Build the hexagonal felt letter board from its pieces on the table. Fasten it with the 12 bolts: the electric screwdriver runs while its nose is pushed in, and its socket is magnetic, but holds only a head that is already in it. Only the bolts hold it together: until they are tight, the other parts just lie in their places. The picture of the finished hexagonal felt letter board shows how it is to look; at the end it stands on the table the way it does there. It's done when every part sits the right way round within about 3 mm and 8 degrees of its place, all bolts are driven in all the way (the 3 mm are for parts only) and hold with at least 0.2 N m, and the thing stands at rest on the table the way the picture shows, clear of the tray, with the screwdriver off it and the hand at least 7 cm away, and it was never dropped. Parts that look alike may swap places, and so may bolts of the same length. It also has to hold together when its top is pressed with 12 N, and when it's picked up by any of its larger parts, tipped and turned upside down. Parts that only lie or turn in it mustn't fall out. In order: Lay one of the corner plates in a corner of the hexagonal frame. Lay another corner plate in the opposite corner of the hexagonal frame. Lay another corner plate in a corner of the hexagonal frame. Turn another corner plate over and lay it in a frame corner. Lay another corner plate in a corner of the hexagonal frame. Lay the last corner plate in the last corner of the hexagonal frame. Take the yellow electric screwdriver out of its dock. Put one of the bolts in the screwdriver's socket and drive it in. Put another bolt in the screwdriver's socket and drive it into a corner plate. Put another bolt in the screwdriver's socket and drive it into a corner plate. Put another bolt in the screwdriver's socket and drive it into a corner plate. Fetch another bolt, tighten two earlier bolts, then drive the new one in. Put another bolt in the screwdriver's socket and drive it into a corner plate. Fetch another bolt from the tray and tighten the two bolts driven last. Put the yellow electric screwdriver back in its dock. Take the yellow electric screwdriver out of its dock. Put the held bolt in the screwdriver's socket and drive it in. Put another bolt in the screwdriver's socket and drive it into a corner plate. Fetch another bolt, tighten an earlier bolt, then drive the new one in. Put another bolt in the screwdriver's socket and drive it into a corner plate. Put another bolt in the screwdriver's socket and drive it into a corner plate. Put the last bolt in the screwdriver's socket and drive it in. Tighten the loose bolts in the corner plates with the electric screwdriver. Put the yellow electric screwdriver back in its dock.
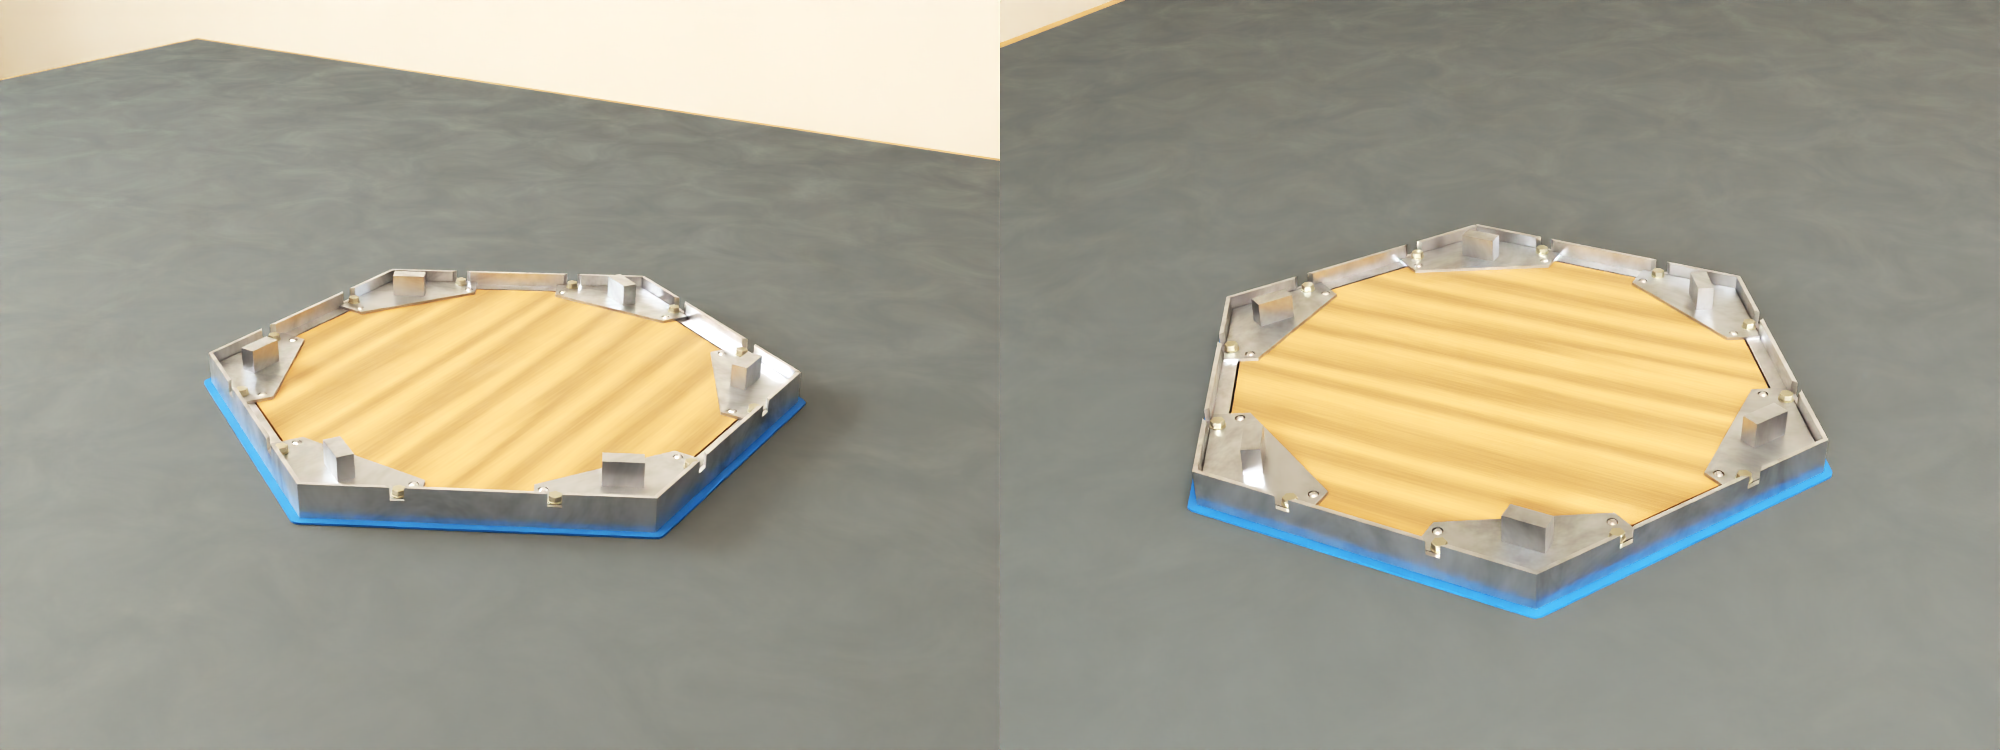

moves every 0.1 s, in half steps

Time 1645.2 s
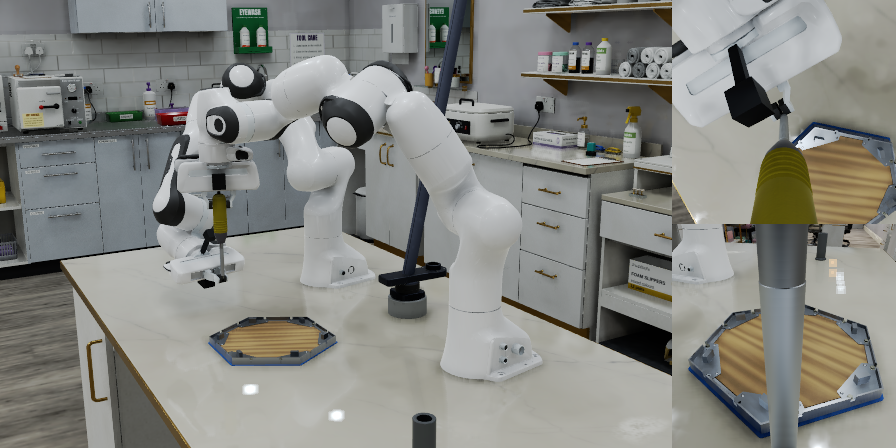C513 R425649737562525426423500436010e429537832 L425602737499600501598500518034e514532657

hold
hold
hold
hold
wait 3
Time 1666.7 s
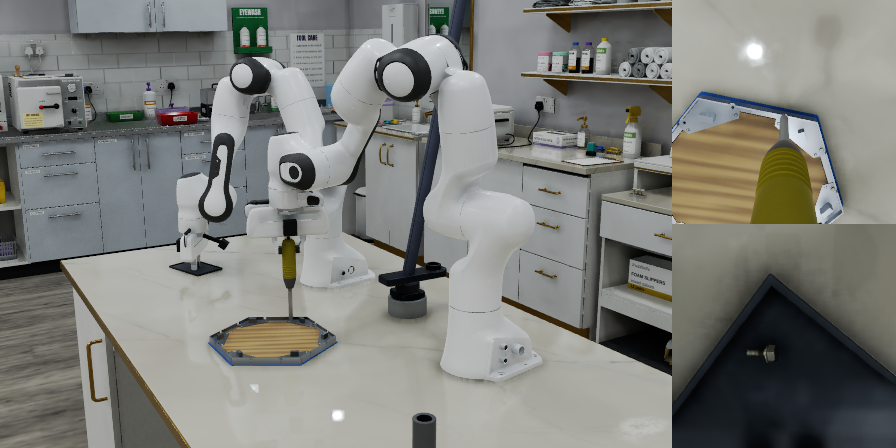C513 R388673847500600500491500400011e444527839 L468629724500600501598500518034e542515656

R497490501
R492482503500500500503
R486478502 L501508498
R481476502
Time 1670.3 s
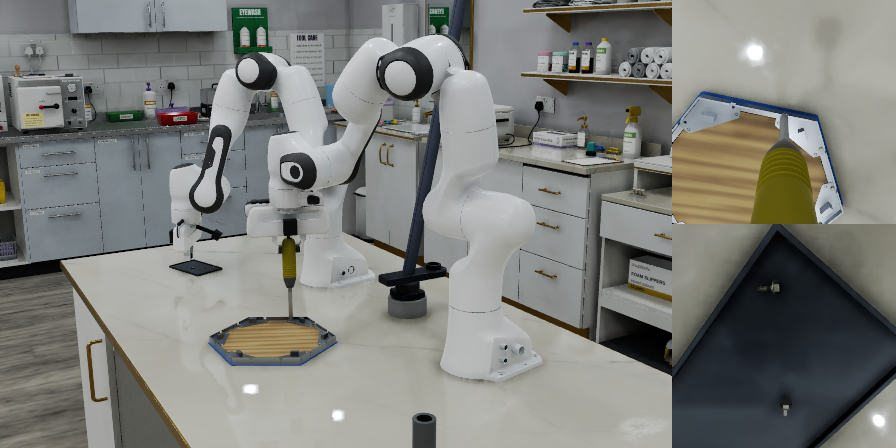C513 R382666848500600500491500400009e448524838 L468628724499600502598500518034e543514656

hold
L500502500
L500506500
L500510500
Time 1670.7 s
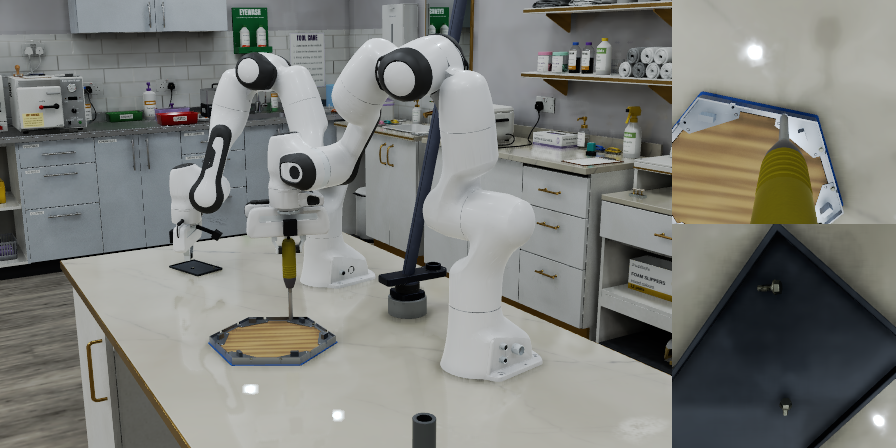C513 R382666848500600500491500400009e448524838 L468629724500600502598500518034e542515656

L500512500
hold
L501504498
L503500499
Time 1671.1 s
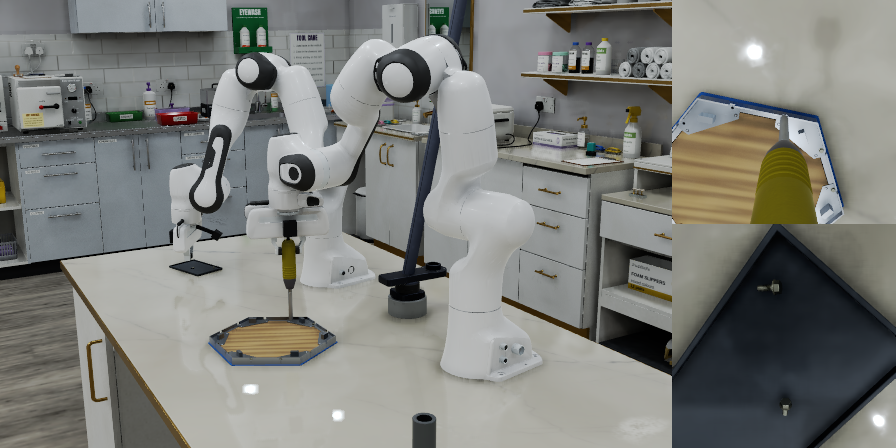C513 R382666848500600500491500400009e448524838 L468629724500600502598500518034e542515655

L503496499
L502496501
hold
L500500500
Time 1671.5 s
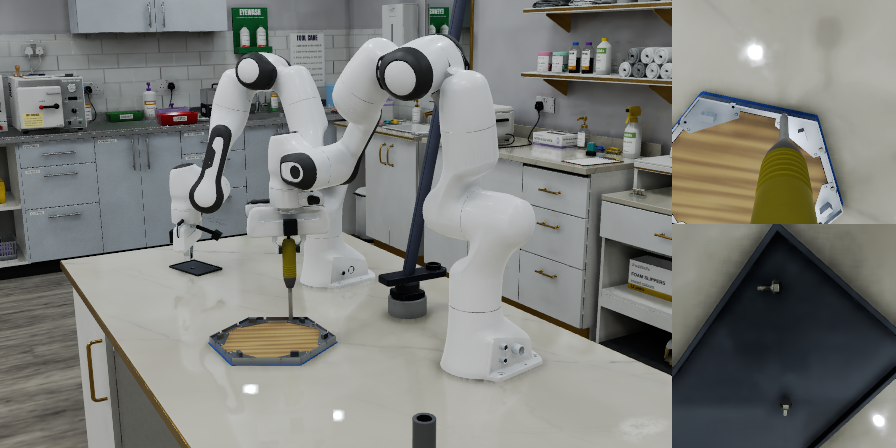C513 R382666848500600500491500400009e448524838 L468628724499600502598500518034e543514656

hold
hold
hold
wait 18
L500506500
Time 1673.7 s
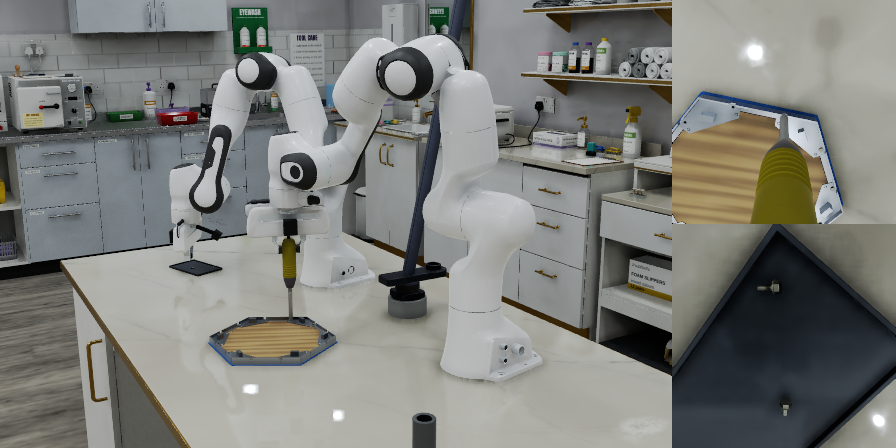C513 R382666848500600500491500400009e448524838 L468628724499600502598500518034e543514656

L500512500
L500508500
L500498500
L500496500
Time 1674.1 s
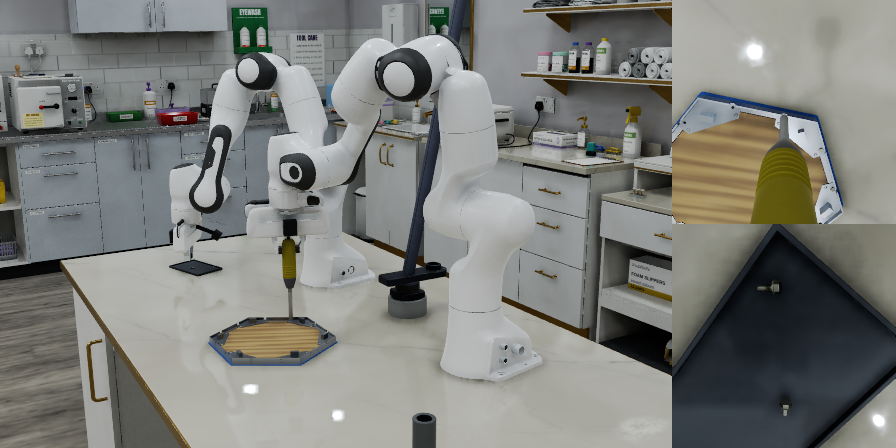C513 R382666848500600500491500400009e448524838 L468628724500600501598500518034e542515656

L501498498
hold
hold
hold
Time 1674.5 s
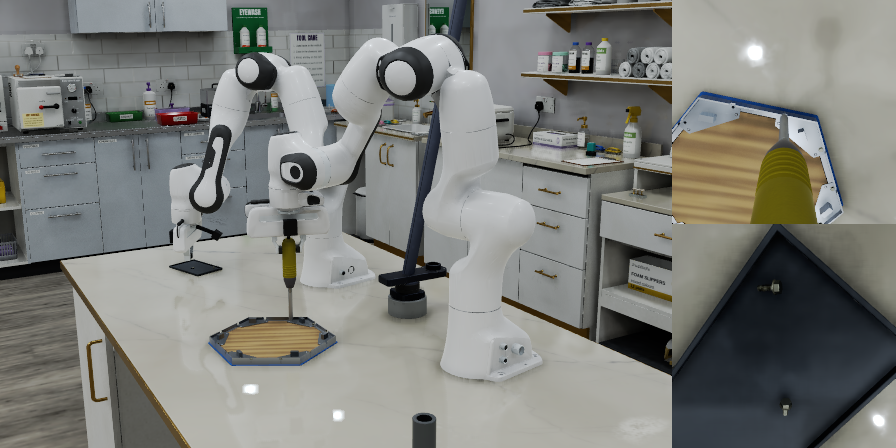C513 R382666848500600500491500400009e448524838 L468628724499600502598500518034e543514656

hold
L500500500
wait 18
L500502500
L500510500
L500512500
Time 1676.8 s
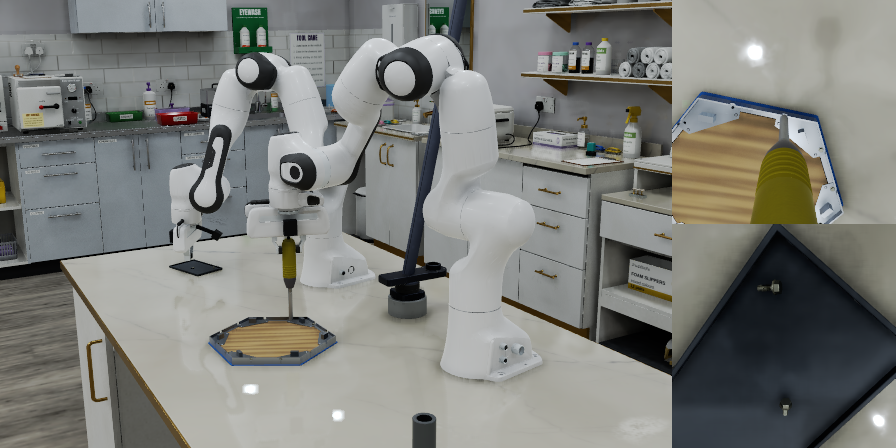C513 R382666848500600500491500400009e448524838 L468629724499600502598500518034e542515656

L500504500
L502496501
L502496501
hold
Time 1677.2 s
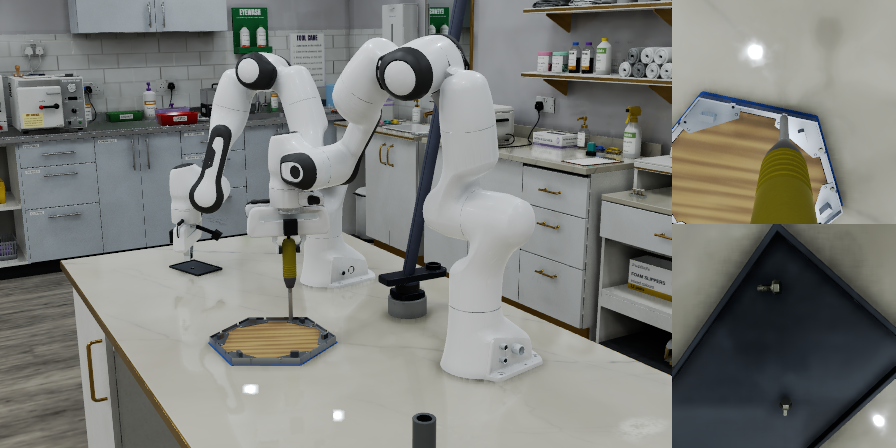C513 R382666848500600500491500400009e448524838 L468628724499600502598501518034e543514656

hold
L500500500
hold
hold
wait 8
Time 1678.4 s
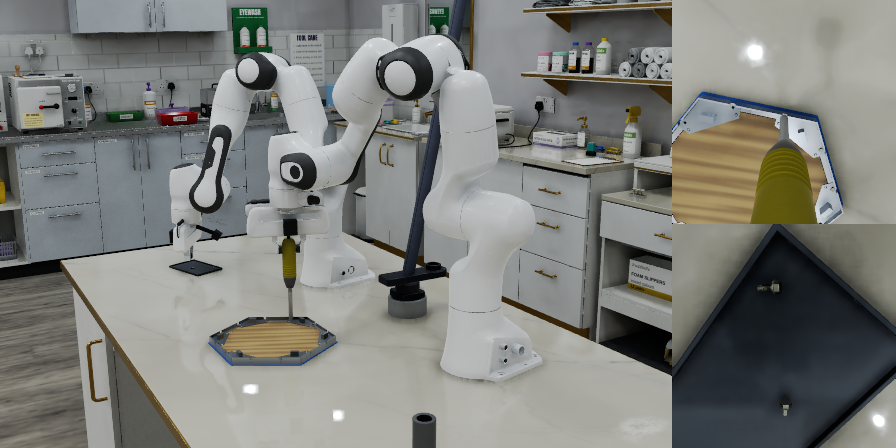C513 R382666848500600500491500400009e448524838 L468628724499600502598500518034e543514656

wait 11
L500504500
L500512500
hold
L501500498
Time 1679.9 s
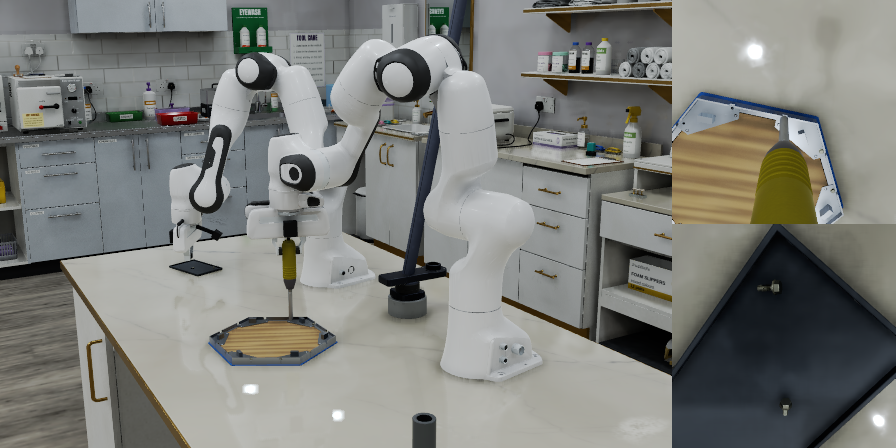C513 R382666848500600500491500400009e448524838 L468629724500600502598500519034e542515656

L501496498
L502496501
hold
hold
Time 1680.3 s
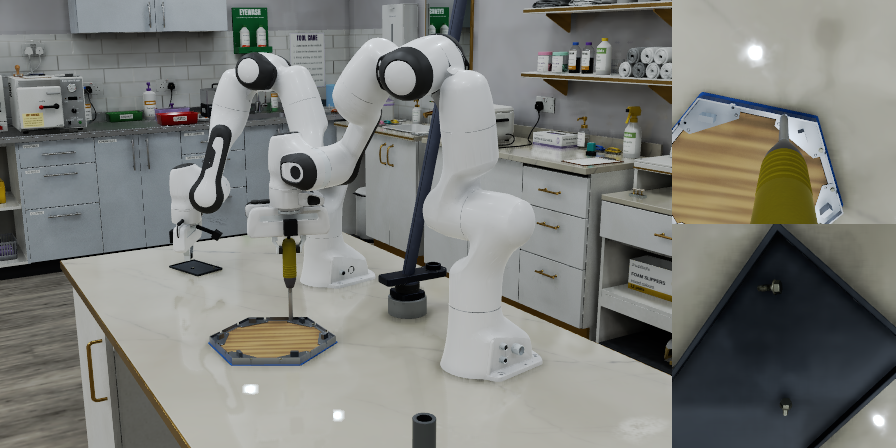C513 R382666848500600500491500400009e448524838 L468628724499600502598500518034e543514656

hold
hold
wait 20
L500504500
L500512500
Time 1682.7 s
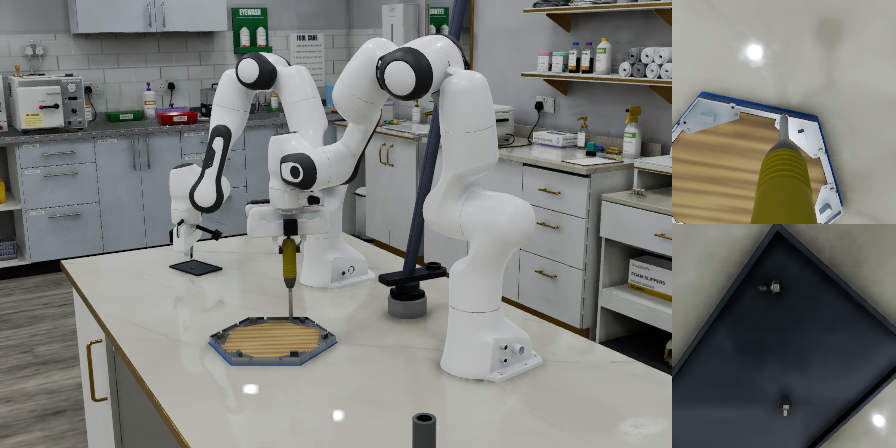C513 R382666848500600500491500400009e448524838 L468628724500600502598500518034e543515656

hold
L501500498
L501496498
L501498498
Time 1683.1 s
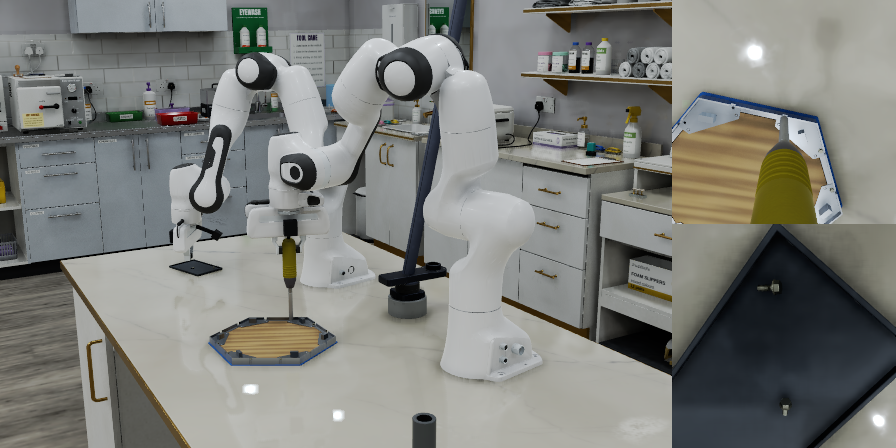C513 R382666848500600500491500400009e448524838 L468629724499600502598500518034e543515656

hold
hold
L500500500
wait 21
L500502500
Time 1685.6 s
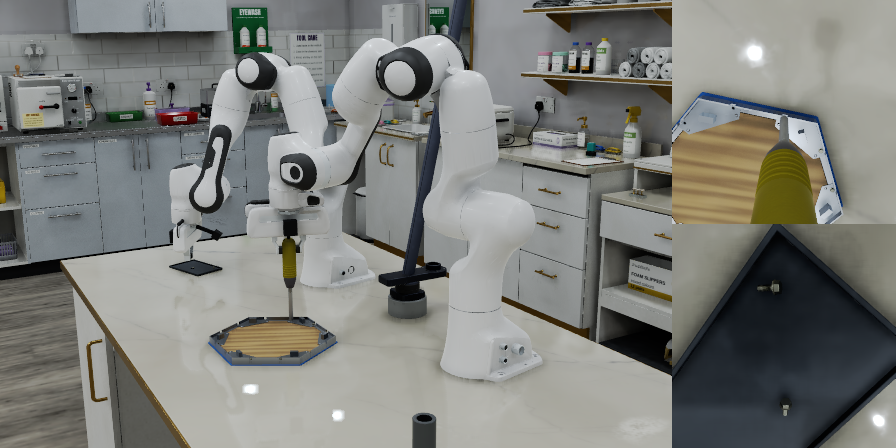C513 R382666848500600500491500400009e448524838 L468628724500600502598500518034e543515656

L500506500
L500510500
L500512500
L501504498
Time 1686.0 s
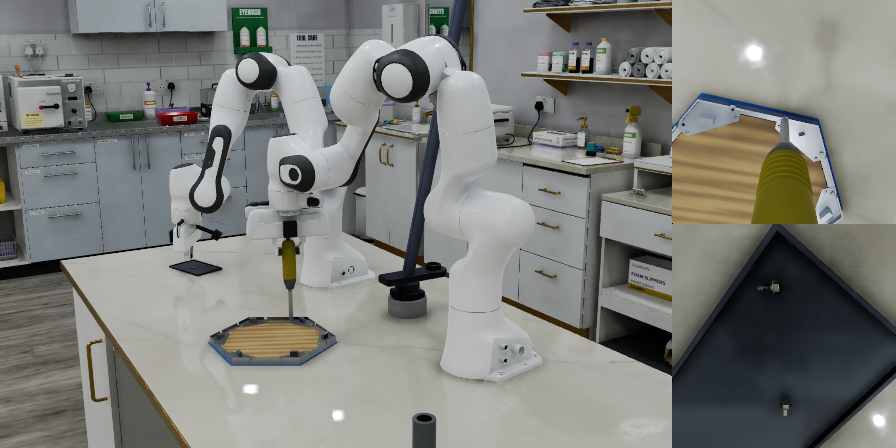C513 R382666848500600500491500400009e448524838 L468629725500600502598500519033e541515655

L502496496
L501494498
hold
L500500500
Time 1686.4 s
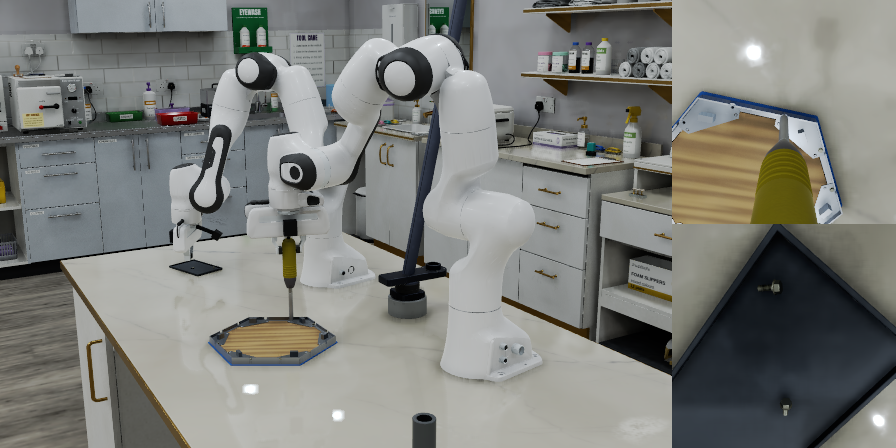C513 R382666848500600500491500400009e448524838 L468628724500600502598500518034e543515656

hold
L500500500
hold
hold
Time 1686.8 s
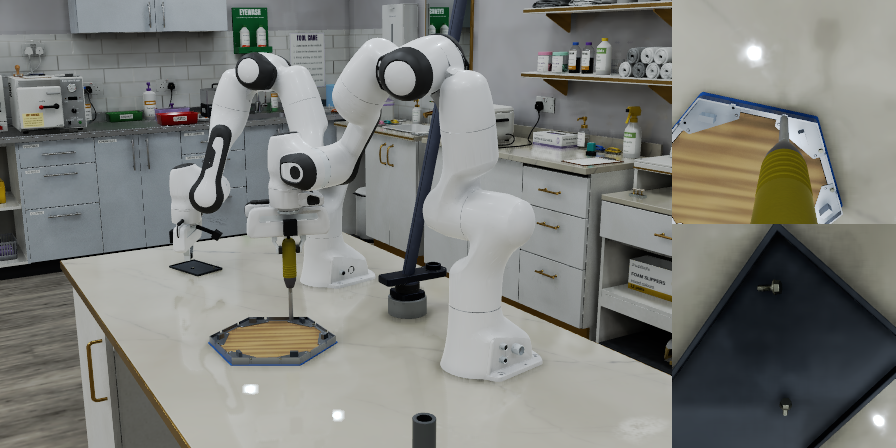C513 R382666848500600500491500400009e448524838 L468628724500600502598500518034e543515656

hold
hold
hold
hold
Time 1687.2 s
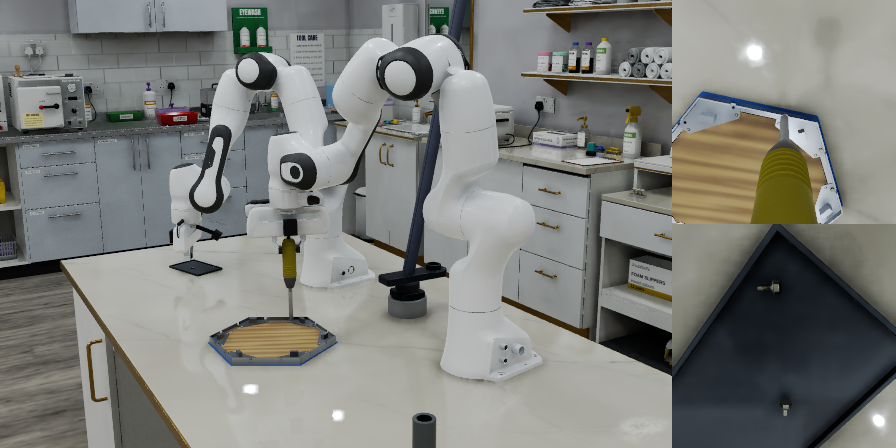C513 R382666848500600500491500400009e448524838 L468628724500600502598500518034e543514656

hold
hold
hold
hold
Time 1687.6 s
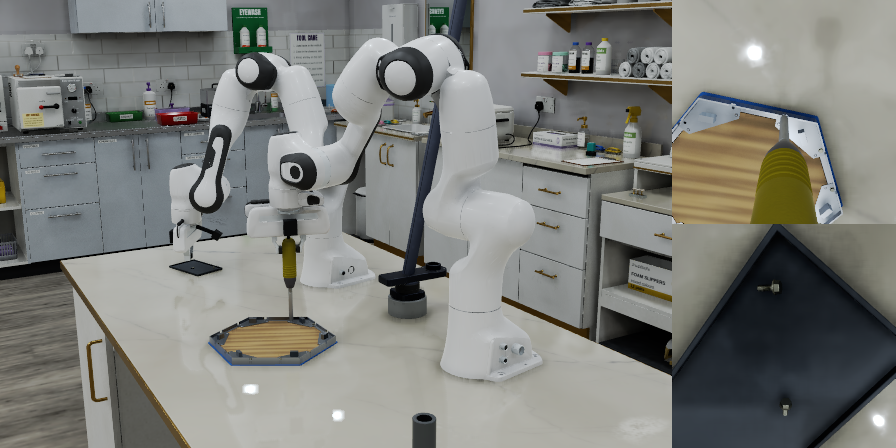C513 R382666848500600500491500400009e448524838 L468628724500600502598500518034e543514656

hold
hold
hold
hold
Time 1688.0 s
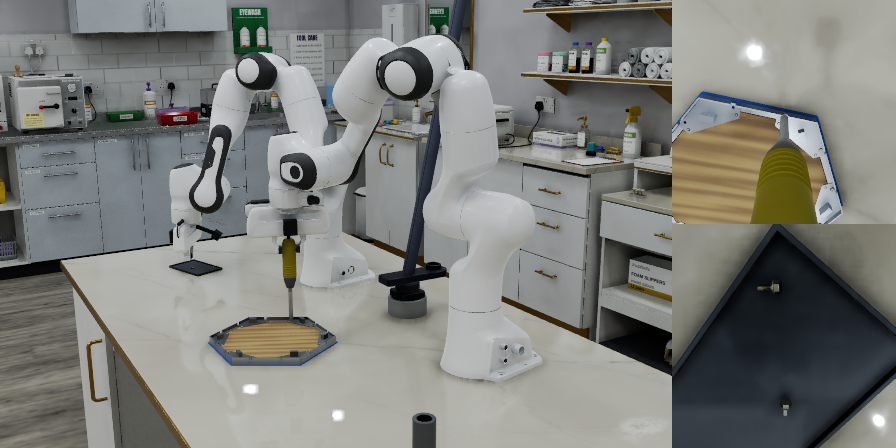C513 R382666848500600500491500400009e448524838 L468628724500600502598500518034e543514656

hold
hold
hold
hold
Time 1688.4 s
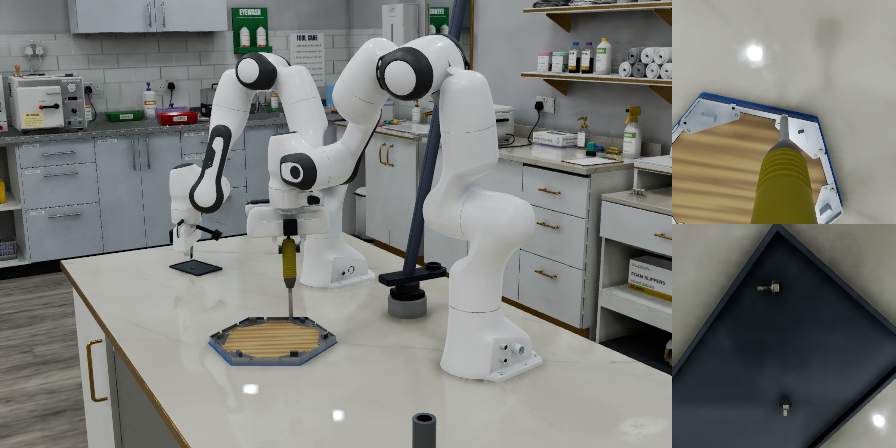C513 R382666848500600500491500400009e448524838 L468628724499600502598500518034e543514656

hold
hold
hold
L500504500
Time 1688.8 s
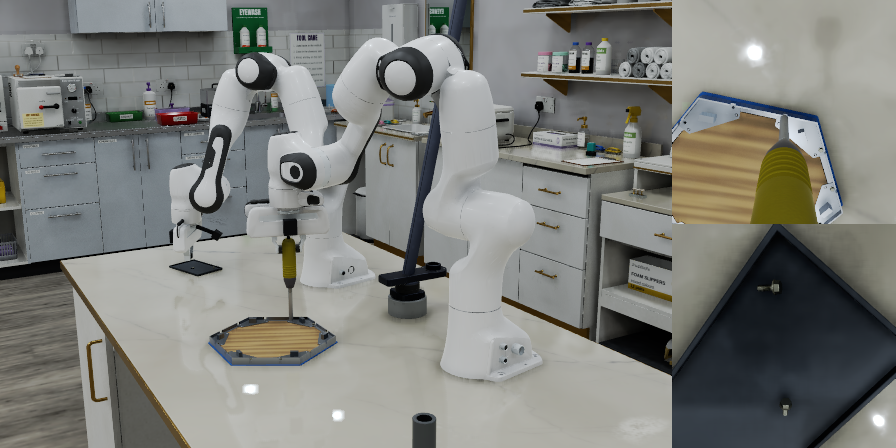C513 R382666848500600500491500400009e448524838 L468628724500600502598500518034e543514656

L500508500
L500512500
L501510498
L501506498
